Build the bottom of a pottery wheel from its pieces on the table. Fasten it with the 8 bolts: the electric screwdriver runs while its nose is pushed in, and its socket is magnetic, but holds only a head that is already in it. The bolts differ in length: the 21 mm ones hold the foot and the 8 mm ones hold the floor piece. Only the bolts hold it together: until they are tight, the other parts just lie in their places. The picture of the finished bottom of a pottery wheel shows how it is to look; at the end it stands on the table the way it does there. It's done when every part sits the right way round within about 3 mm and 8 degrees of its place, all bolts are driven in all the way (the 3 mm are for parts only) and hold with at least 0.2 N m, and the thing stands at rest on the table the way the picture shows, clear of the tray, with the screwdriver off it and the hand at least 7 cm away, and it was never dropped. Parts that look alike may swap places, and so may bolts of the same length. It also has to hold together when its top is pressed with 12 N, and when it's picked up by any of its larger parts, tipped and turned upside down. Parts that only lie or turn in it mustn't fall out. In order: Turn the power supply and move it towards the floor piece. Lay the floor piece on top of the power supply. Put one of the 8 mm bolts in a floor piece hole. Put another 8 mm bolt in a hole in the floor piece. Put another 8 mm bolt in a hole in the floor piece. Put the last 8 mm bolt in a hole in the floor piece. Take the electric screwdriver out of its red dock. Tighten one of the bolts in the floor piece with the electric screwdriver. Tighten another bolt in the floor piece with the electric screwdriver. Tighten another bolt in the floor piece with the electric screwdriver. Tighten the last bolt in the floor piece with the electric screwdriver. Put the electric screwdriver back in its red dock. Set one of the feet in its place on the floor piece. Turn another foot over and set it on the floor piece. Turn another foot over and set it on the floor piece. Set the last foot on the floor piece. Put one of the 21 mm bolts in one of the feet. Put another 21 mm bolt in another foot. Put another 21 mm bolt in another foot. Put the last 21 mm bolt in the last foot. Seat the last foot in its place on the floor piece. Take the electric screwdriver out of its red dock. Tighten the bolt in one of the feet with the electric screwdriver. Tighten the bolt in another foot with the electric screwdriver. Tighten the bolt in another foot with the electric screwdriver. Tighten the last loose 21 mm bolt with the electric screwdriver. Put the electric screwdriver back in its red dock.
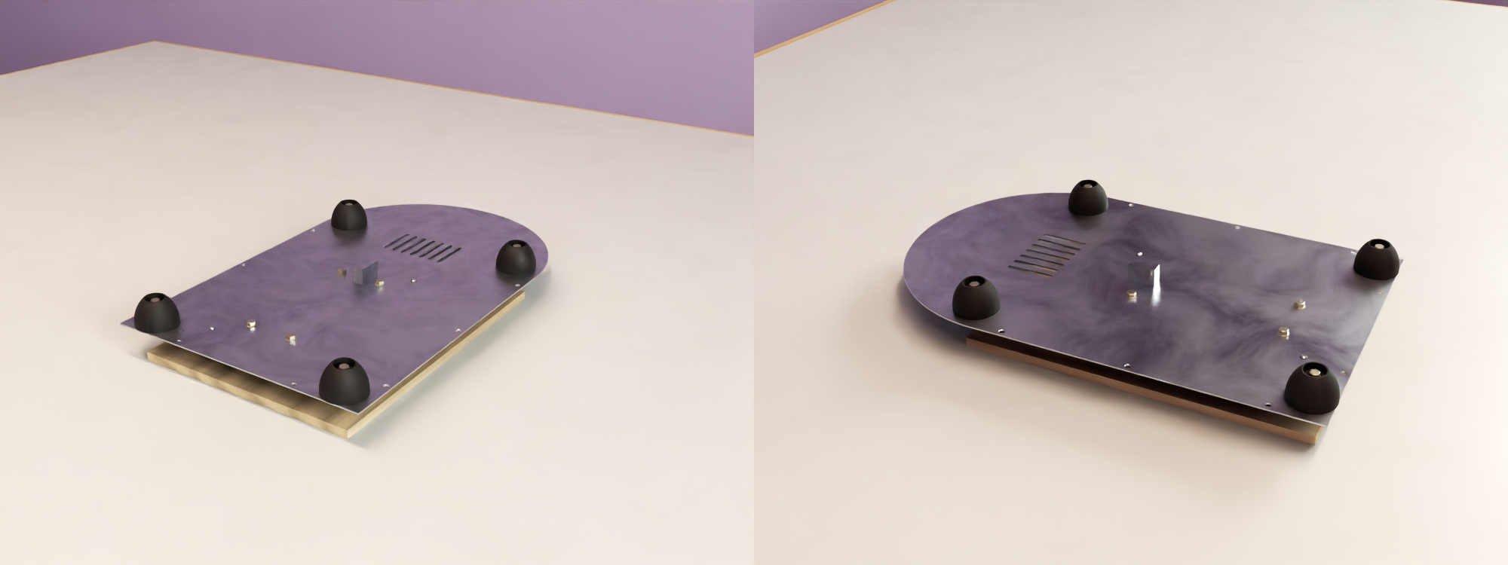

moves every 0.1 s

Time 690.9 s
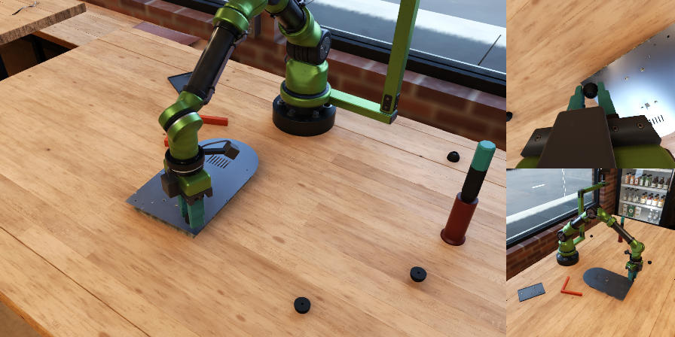C539 R474671417500600500442500582027e508576476

R497510501500501500500
R500507500
R500505499
R500503500
R500503500
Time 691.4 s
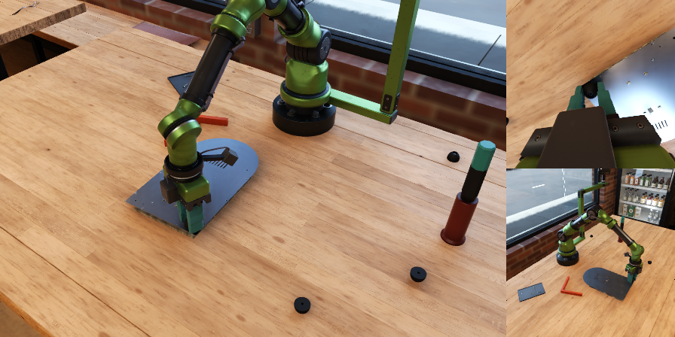C539 R473674417500600500443500582027e507577475

hold
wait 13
R500501500
hold
R501502501
R500502501
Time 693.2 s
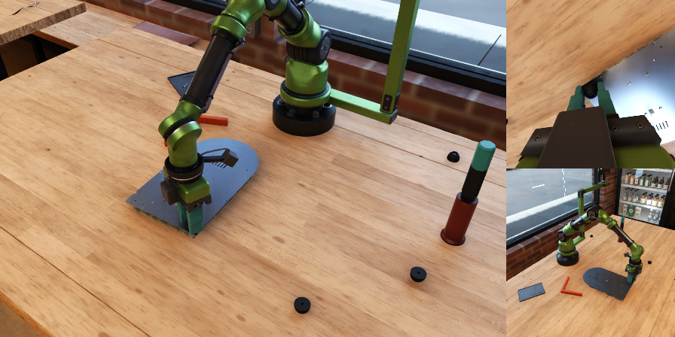C539 R473675417500600500443500582027e507577475

R500502500
R500503500
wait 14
R500501500500500500515
R500501500500500500513
hold
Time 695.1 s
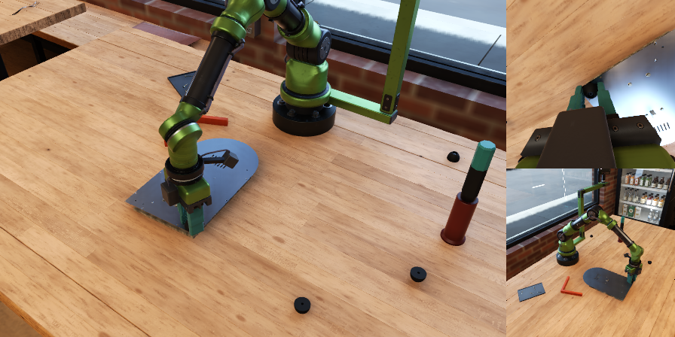C539 R473676417500600500443500582027e506578475

hold
hold
hold
hold
R499497501
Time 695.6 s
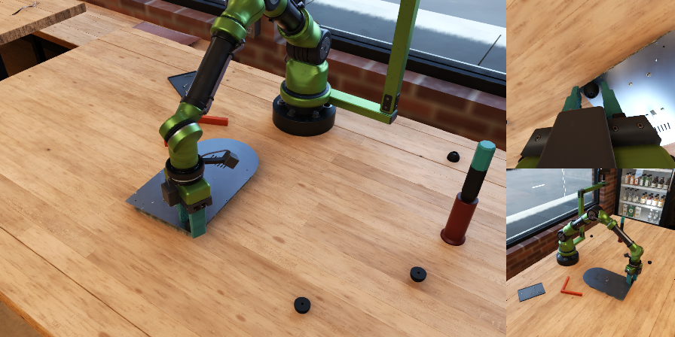C539 R473676417500600500443500582040e506578475

R499491500
R500485499
R500484499
R500488500
hold
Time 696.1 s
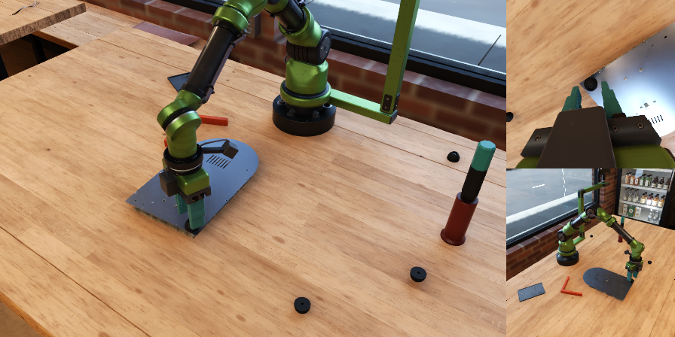C539 R473670417500600500443500582040e508575476

R500499500
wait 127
R500499500
R502492499
R504483496500501501504
R514479488499503503500
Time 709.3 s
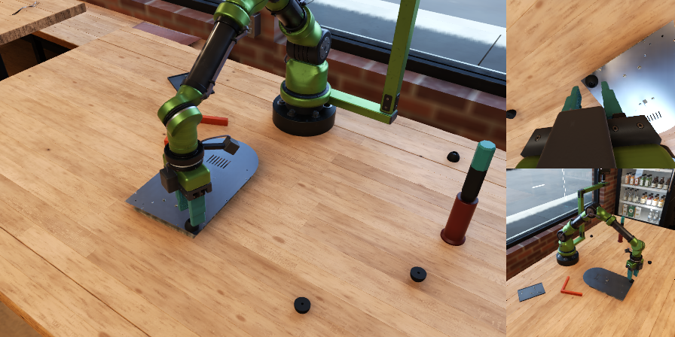C539 R474666416500600500443500582040e509574477

R525479481498506504500
R533482474497507505500
R536487471496508506500
R538491470496509506500
R539493471497509506500
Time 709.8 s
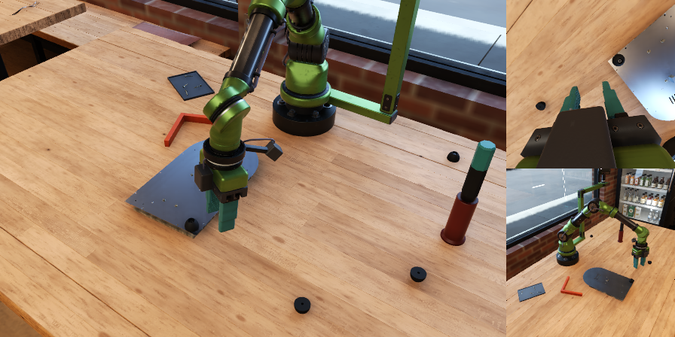C539 R491658403490599495455500589044e521572474

R539496471497509506500
R540498470497508506500
R539499470497508507500
R539501470498509507500
R538503470498509506500
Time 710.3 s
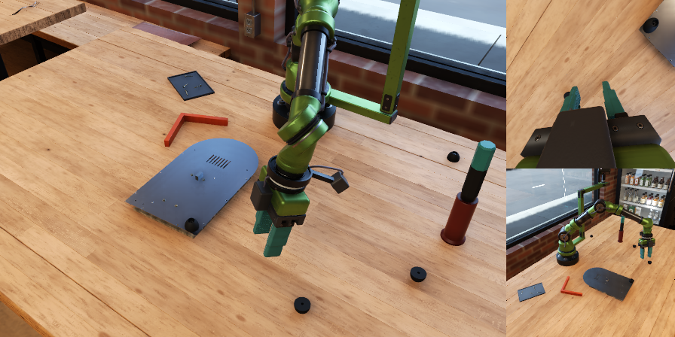C539 R511657387477597493470499595044e535579465

R538506470498508506500
R535510473498507506500
R530515477498507506500
R519518485
R509519493499502502500
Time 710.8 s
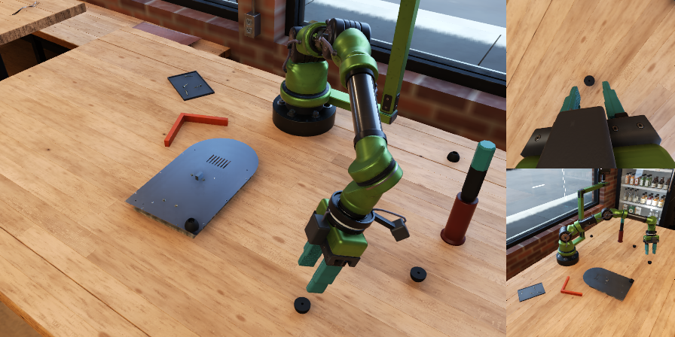C539 R528663375467594495482499598044e546596455

R502512497
R501505499
hold
hold
hold
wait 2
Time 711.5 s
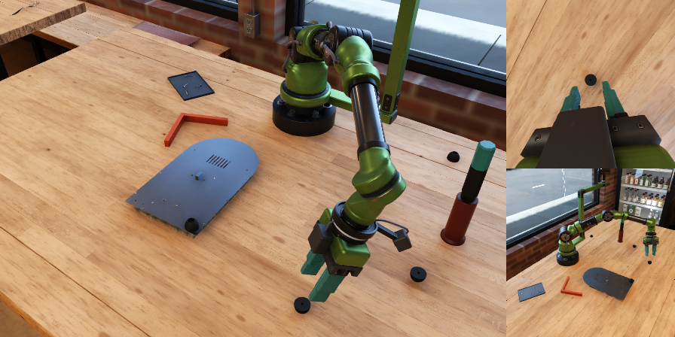C539 R529666374466594494483500599044e547598454

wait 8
R500502500500500504500
R500505500499500509500
R500510500497500516500
R499513500496500521500
R499514499496500523500
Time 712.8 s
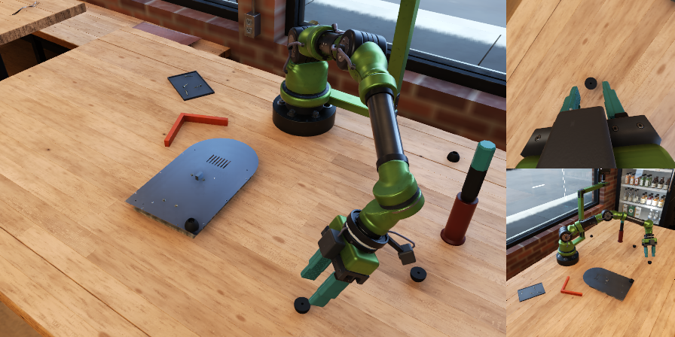C539 R528670374447585491483500599044e555601454

R499513499496500524500
R500511499496500522500e520524499
R500509500496500518500
R497509499497500511500
R496510499499500506500e499512497
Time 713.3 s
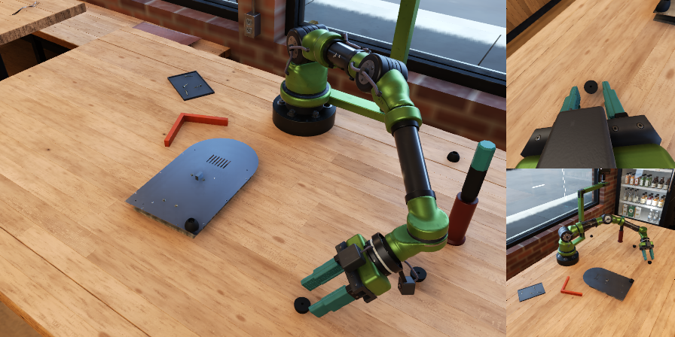C539 R528676374422561486483500599044e565613454

R493509499500500503500
R493509499
R495506499
R498503500500500500460
R500500500500500500460
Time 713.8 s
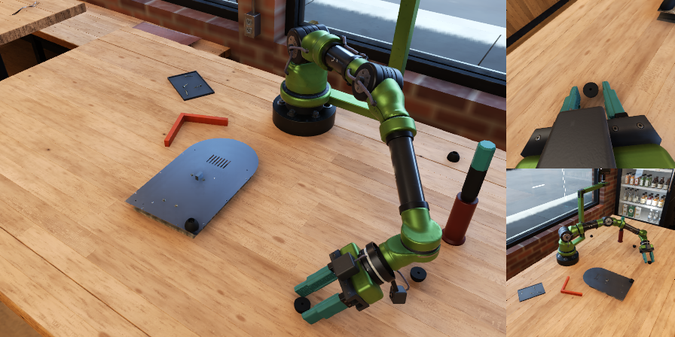C539 R525679373420559486483500599044e563616452

R500500500500500500460
hold
R500500500500500500464
hold
hold
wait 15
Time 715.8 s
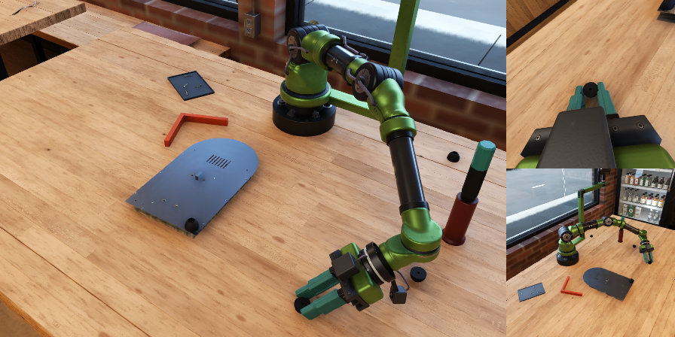C539 R525679373420559486483500599027e563616452

R500498501
R498489502500501498500
R495480506501502494500
R489476516502504487500e482453508
R484477526503506481500
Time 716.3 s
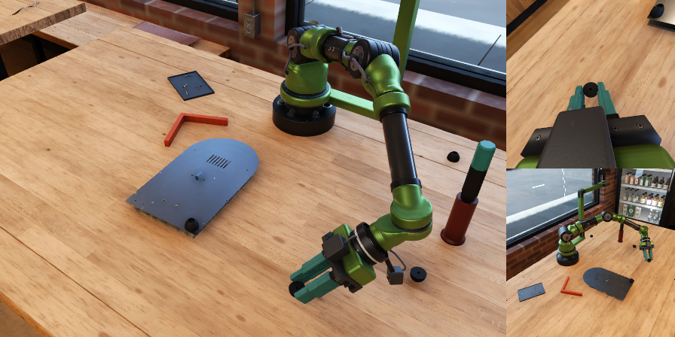C539 R522671378428569490487500599027e560605454

R480480530503507477500
R479484531503507476500
R479488532502507475500
R479490532501508475500
R479492532501508476500
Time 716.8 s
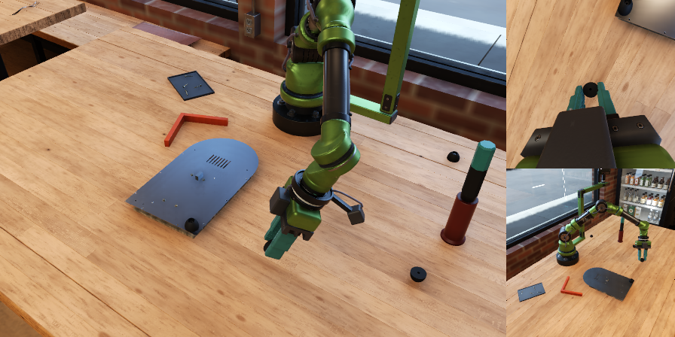C539 R511664395464593500500500600027e540580464

R479493532500508476500
R479494533499507476500
R478495533498507476500
R478496532498507476500
R478496532498507476500
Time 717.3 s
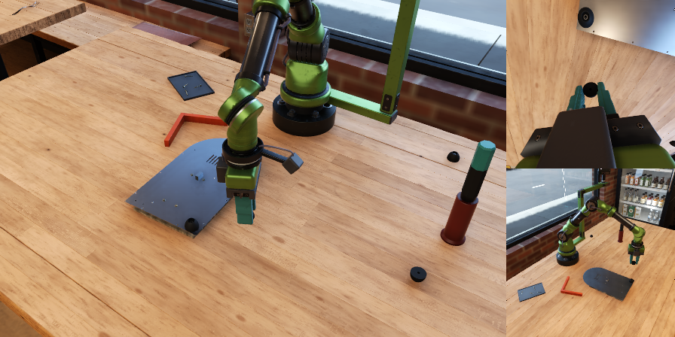C539 R500661412508600499514500599027e520569477

R479497533497507476500
R479498533496507476500
R478498532495507476500
R477499531495507476500
R477500531494507476500
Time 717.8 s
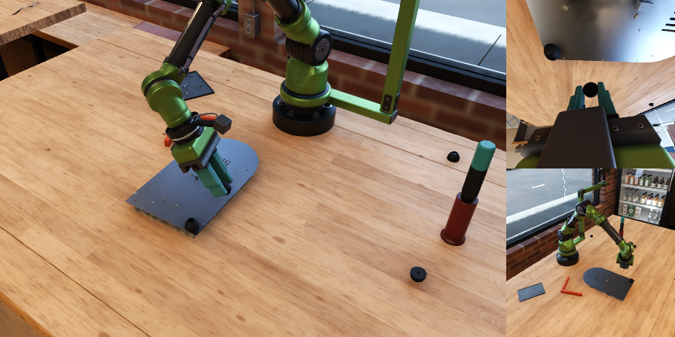C539 R488660429548587487527500596027e502569489

R477500532493507477500
R478501532493507477500
R478502533493507477500
R478503533492507478500
R478504532491507478500
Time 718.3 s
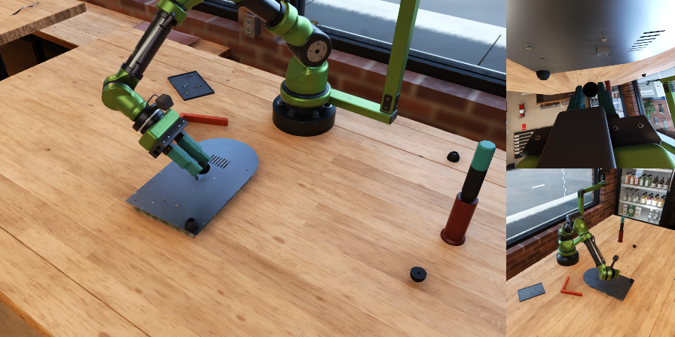C539 R476661446576557467540500592027e483578500

R478506531490507478500e463533530
R479508531490507479500
R481508527491506482500
R485509522492505485500
R489510515494504490500
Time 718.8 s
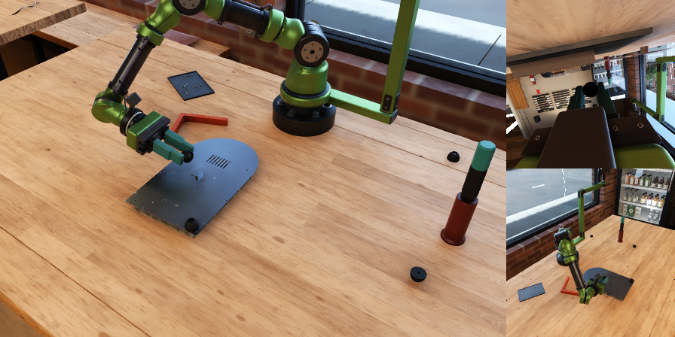C539 R467664460584525453549500587027e467596515

R493512510496502494500
R496513506498501497500
R498513503499501498500
R499513502
R500512501
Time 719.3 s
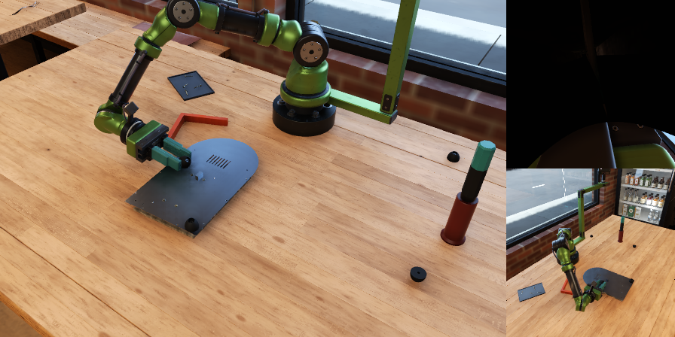C539 R465671463585517449551500586027e464605518

R500507500
R500503500500500500517
hold
hold
R500500500
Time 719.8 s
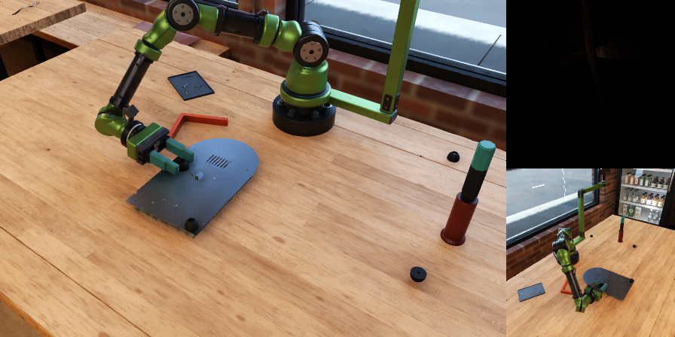C539 R465673463585517449551500586044e463606518

hold
hold
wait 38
R500500500501500501500
R500499500504500505500
R500498500507500511500
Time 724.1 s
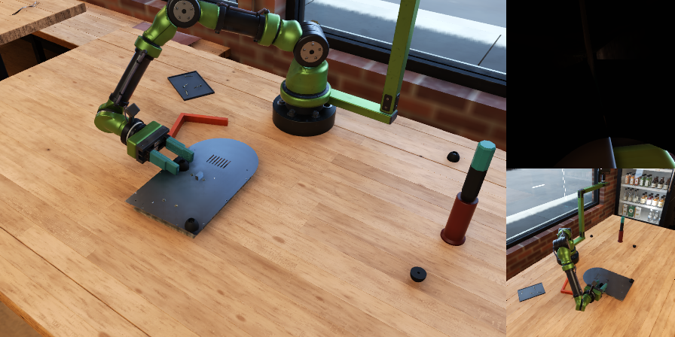C539 R465672463583523450551500586044e464604517

R500498500509500516500
R500499500511500519500
R500500500513500521500
R499501500513500522500
R499501500513500522500
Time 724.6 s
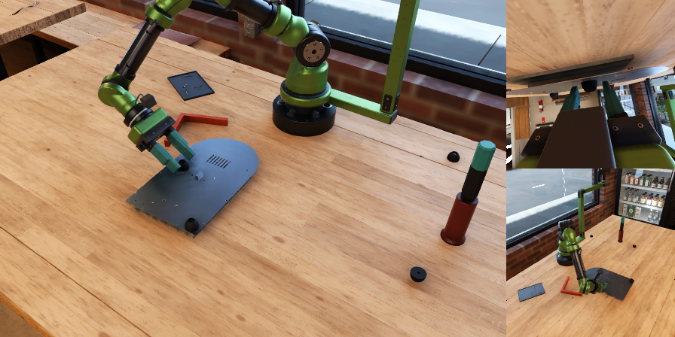C539 R465672463568561459552500586044e475584510

R499502500513500521500
R499502501513500521500
R499502501513500522500
R499502501513499522500
R499502501513499522500
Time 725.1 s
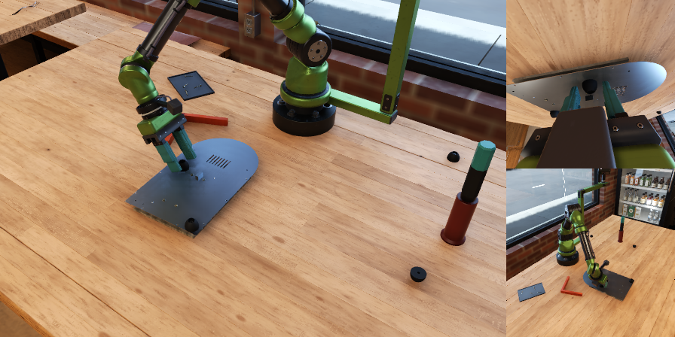C539 R464673463537590478551500586044e492569503

R498503501513500522500
R498503501513500521500
R498502501512500519500
R498502501509500516500
R498503500506500511500
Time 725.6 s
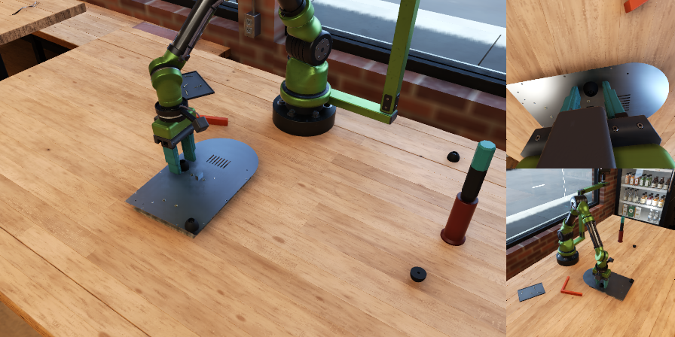C539 R463675464504600497551500586044e506563497

R499504500504500507500
hold
R500501501501500501460
R500500500500500500460
R501500500500500500460
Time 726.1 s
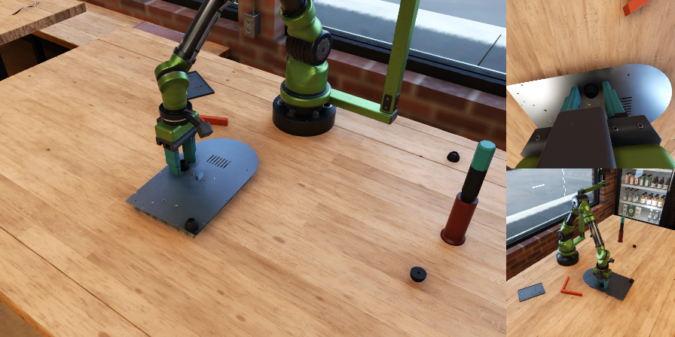C539 R463676464500600500551500586044e508563495

hold
R500500500
R499500500500500500468
hold
R500500500
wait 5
